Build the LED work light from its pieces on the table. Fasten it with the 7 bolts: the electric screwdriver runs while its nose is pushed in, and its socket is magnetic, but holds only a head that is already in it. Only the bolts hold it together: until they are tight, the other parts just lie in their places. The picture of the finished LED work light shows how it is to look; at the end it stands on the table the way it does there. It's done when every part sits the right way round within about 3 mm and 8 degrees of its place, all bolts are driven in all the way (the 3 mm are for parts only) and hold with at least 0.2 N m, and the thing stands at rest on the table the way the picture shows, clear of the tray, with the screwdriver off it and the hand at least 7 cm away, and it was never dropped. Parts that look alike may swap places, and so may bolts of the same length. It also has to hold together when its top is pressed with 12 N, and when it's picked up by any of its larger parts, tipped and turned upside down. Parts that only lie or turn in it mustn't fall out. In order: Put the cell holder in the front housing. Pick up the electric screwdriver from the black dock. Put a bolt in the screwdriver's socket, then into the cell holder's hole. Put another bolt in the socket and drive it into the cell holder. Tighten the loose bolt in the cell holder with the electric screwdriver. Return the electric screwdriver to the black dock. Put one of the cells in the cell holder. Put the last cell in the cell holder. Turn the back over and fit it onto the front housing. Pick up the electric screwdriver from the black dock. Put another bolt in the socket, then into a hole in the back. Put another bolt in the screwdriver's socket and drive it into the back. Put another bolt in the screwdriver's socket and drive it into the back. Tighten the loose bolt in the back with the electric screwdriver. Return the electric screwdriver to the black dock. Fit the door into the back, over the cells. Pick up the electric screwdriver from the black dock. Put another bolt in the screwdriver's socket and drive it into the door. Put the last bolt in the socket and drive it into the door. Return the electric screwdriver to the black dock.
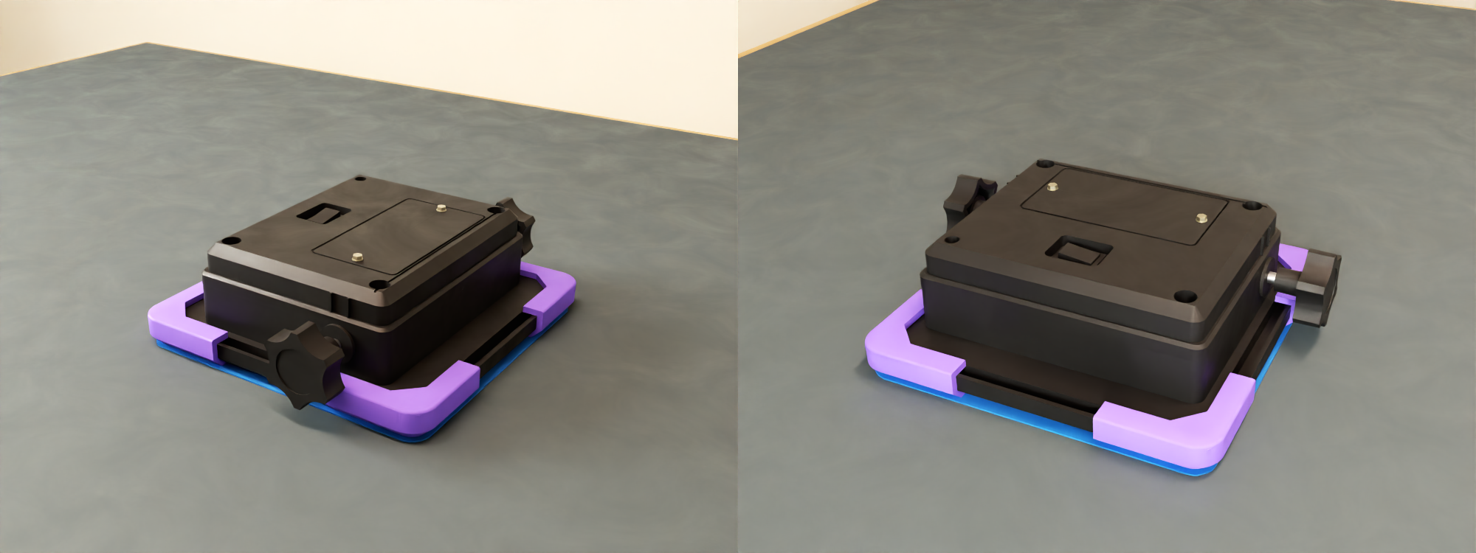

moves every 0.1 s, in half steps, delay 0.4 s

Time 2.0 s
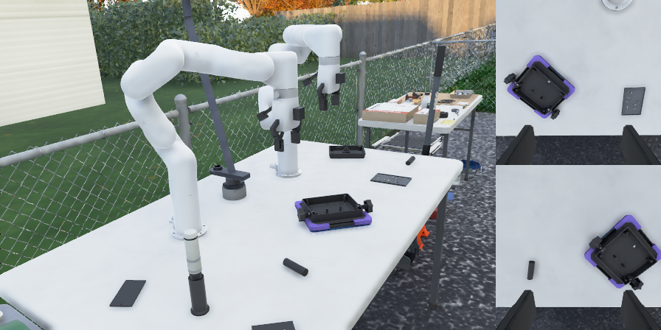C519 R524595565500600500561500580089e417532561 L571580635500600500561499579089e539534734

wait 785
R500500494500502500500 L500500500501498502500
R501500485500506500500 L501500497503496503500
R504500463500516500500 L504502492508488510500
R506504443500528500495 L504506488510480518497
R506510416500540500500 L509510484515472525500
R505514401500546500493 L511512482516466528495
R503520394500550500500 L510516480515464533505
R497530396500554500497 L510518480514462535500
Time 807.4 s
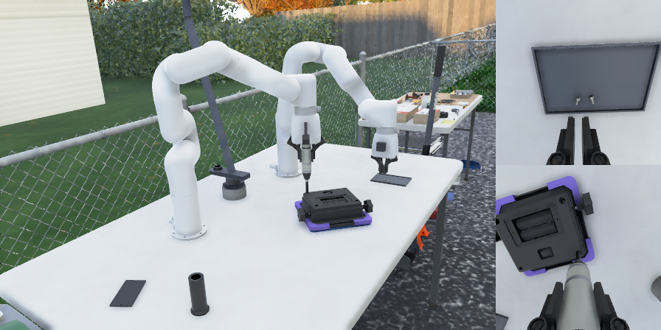C519 R544617601500600500401500514034e443529578 L632657659495600493579500439008e559532699

hold
hold
hold
hold
hold
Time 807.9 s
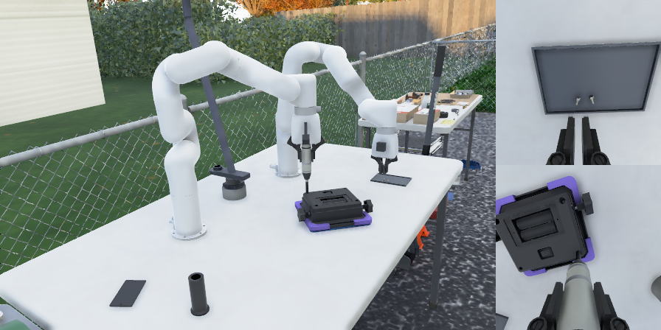C519 R544617601500600500401500514034e443529578 L632657659495600493579500439008e559532699

hold
hold
R498508501
R498506501
R498500501
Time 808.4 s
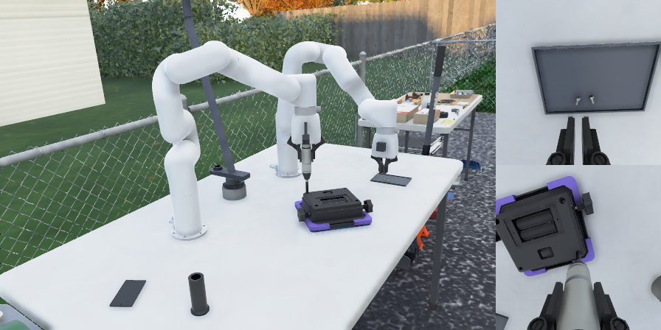C519 R544617601500600500401500514034e443529578 L632657659495600493579500439008e559532699

R498496501
R500490500
R500480500
R500466500
R502452499
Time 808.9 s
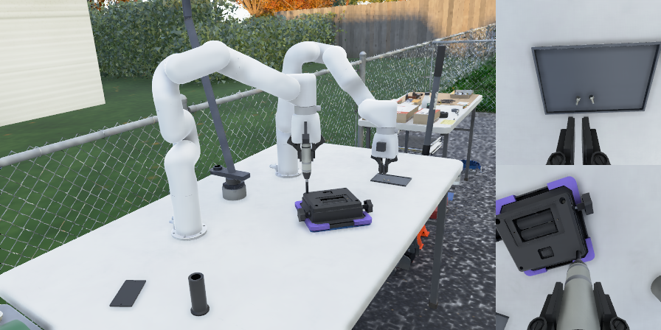C519 R544616601500600500401500514034e442529578 L632657659495600493579500439008e559532699

R502450493
R504446482
R505450465
R508462442
R509476425
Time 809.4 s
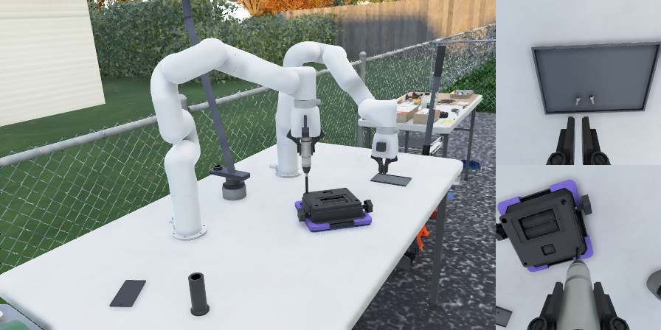C519 R543610601500600500401500514034e441529578 L632657659495600493579500439008e559532699

R511498412
R510514415
R508524428
R506524448
R504518469
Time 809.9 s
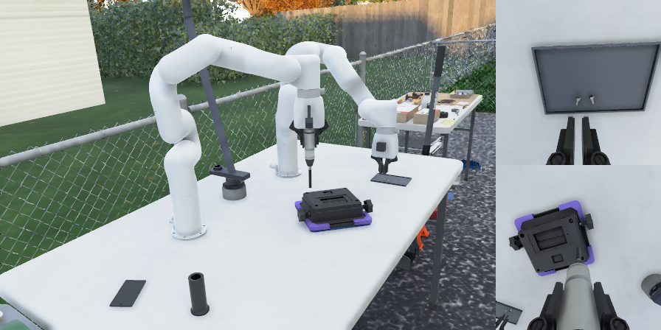C519 R545600587500600500401500514034e439529577 L632657659495600493579500439008e559532699

R501510485
R501502496
hold
hold
hold
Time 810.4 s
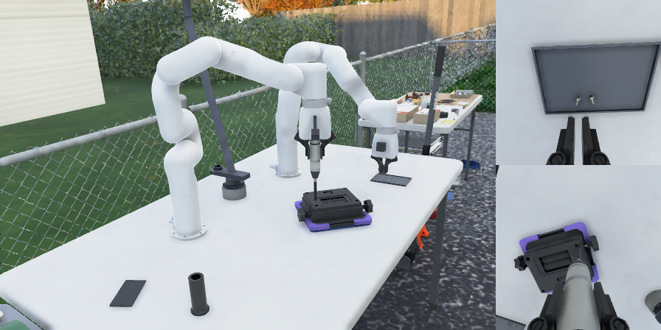C519 R547606573499600500401499514034e441529575 L632657659495600493579500439008e559532699

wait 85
R501500497
R503504497
R503510497
R501516497
R501516497
R500514500
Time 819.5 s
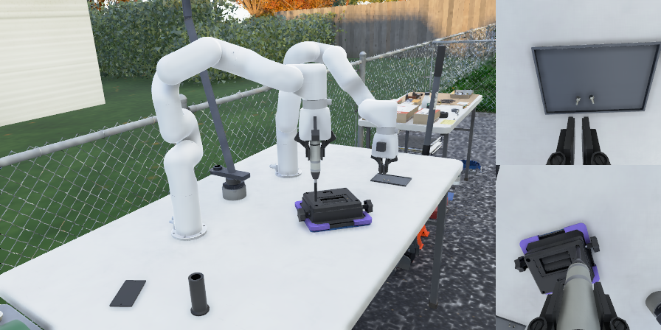C519 R547606573500600500401500514034e442529575 L632657659495600493579500439008e559532699

R500506500
R500504500
hold
R500500500
hold
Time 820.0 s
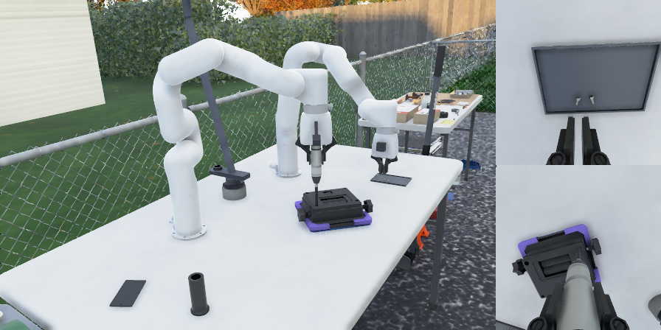C519 R548610572500600500401500514034e443529575 L632657659495600493579500439008e559532699

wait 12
R500500500
R501504502
R501510502
R499516503
R499520503
R499518503
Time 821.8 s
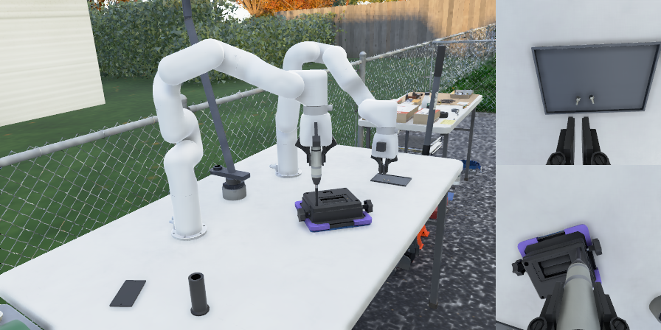C519 R548611572500600500401500514034e443529575 L632657659495600493579500439008e559532699

R501506502
R502504499
R499504498
R500502500
R498500501
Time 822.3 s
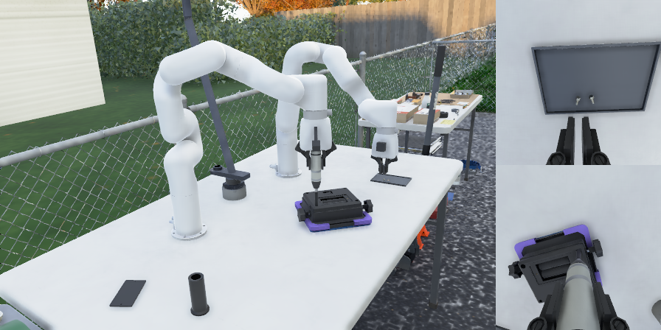C519 R548614573500600500401500514034e443529575 L632657659495600493579500439008e559532699

R498504501
R496506499
R496510499
R496514499
R498514501
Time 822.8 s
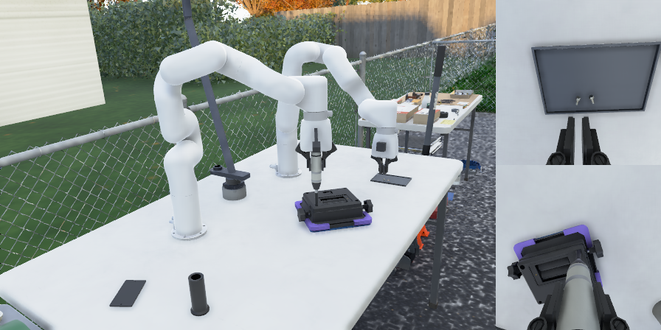C519 R548615572500600500401500514034e444529575 L632657659495600493579500439008e559532699

R498516501
R498516501
R497516499
R497516499
hold
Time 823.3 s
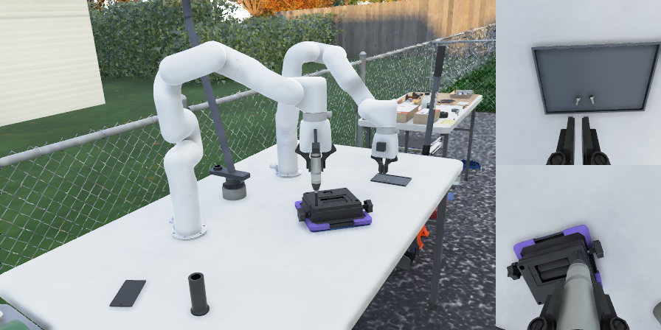C519 R547616572500600500401500514034e443529575 L632657659495600493579500439008e559532699

R496518501
hold
hold
R496516499
hold
